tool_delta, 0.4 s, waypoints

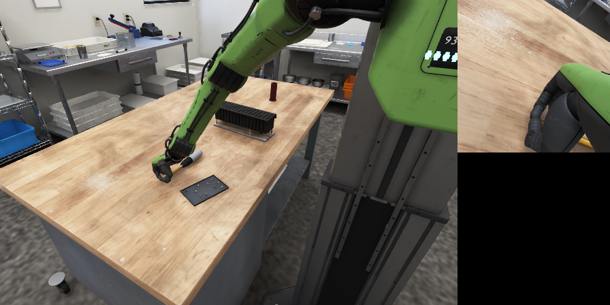R -251 604 746, -6 100 -4, -75 -2 66, 0, tips 17 38 106, 19 51 108, 6 44 65, -10 42 57. Base. Camera 606, 0 54 84, 100 0 0

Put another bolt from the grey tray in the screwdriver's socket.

R495501482501503504500t501504498i501496497m500500501r500499500
